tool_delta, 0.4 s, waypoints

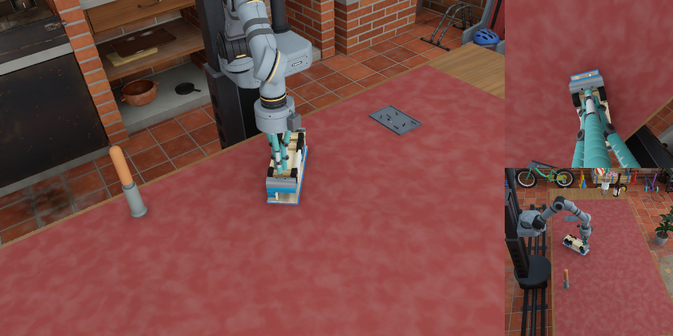R -25 799 977, -1 100 -4, -95 -2 -31, 6. Base. Camera 906, -8 63 77, 99 13 0

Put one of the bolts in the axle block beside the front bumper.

R500500504499501500494 B500500500
